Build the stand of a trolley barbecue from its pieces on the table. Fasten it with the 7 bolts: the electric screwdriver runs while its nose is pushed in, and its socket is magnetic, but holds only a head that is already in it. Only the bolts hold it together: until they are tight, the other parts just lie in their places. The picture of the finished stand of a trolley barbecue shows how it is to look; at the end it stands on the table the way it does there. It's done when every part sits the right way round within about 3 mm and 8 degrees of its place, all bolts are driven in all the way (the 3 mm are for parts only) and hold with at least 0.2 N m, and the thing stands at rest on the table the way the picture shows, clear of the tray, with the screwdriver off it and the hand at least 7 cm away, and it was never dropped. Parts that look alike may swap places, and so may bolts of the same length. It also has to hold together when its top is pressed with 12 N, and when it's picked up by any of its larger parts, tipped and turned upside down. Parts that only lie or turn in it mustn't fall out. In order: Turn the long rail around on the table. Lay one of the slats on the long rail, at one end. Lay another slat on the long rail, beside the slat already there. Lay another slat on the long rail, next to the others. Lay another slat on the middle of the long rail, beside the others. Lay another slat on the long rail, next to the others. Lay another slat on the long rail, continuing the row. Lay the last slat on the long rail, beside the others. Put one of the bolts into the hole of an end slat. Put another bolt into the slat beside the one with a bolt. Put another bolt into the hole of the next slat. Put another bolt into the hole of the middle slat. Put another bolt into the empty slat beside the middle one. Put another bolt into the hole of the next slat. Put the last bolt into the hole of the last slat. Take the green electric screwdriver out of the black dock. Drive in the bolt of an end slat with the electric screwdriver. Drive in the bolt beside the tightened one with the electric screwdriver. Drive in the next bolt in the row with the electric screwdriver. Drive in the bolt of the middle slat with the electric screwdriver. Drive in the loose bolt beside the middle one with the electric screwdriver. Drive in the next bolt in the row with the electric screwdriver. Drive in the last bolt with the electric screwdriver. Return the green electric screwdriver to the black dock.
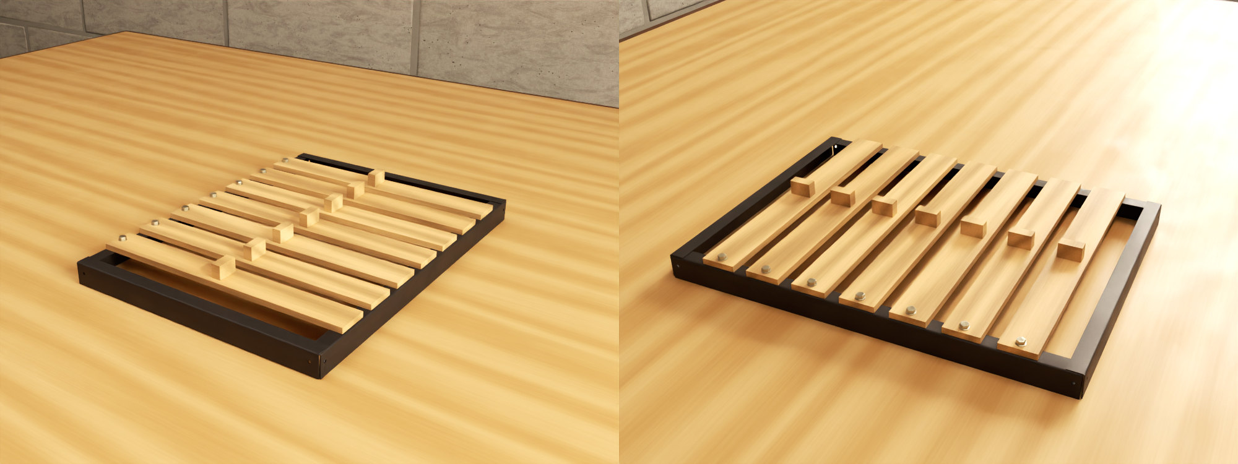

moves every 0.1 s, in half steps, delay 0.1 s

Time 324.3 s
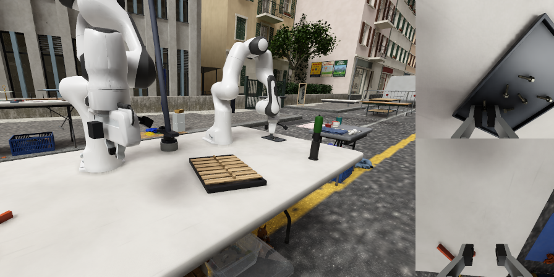C514 R443543373500600500574500433030e397423457 L620586610500600500469500405006e572438592

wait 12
L500496500
L500480500
L500460497500500503500
L493444475503498510500
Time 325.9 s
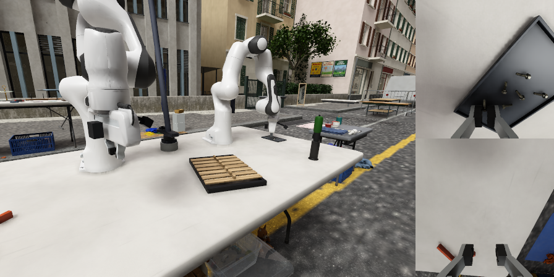C514 R443542373500600500574500433030e397423457 L620582610500600500469500405006e568435590

L486440448505494516500
L475452419508492526500
L462472403509490534500
L460488396509490539500
